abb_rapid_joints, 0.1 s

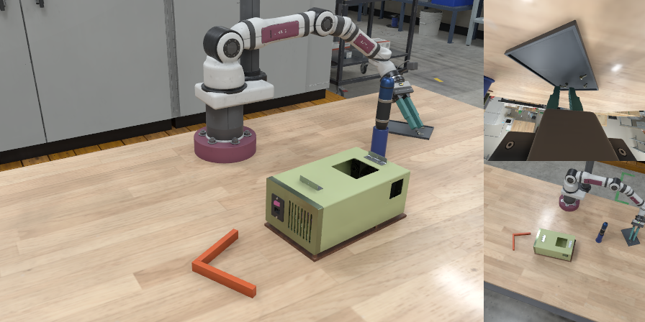R joints -91 79 44 -76 83 -92, 171 546 27, 75 -1 -67, -5 100 -8, 17. Camera 1120 -579 583, -78 44 -44, 49 87 0
MoveAbsJ [-91.2,79.0,44.3,-76.4,82.8,-92.1], vmax, fine, tool0;
g_MoveTo 17.1;

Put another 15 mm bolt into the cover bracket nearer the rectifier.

MoveAbsJ [-93.8,82.0,44.8,-87.2,86.2,-84.8], vmax, fine, tool0;
